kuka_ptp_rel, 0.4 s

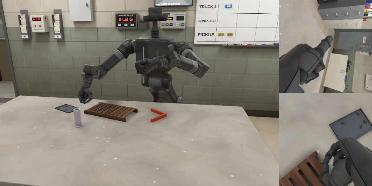R joints 52 30 -34 81 37 -96 97, 598 -244 59, 8 52 -85, 37 -81 -47, 0, tips 18 39 106, 20 51 108, 7 45 63, -10 42 56, -22 42 51. L joints 75 38 -49 71 108 -37 90, 700 144 393, 23 -93 29, -81 -2 59, 0, tips 68 -94 80, 22 -41 72, 5 -34 65, -11 -33 63, -28 -43 72. Torso joints 250. Base. Camera 1807 708 618, -86 -41 -31, -43 90 -1

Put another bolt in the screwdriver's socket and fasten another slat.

R: PTP_REL {A1 -5.09, A2 -2.82, A3 4.80, A4 8.44, A5 7.71, A6 3.87, A7 2.99}
L: PTP_REL {A1 0.09, A2 0.02, A3 -0.02, A4 0.02, A5 -0.02, A6 -0.02, A7 0.08}
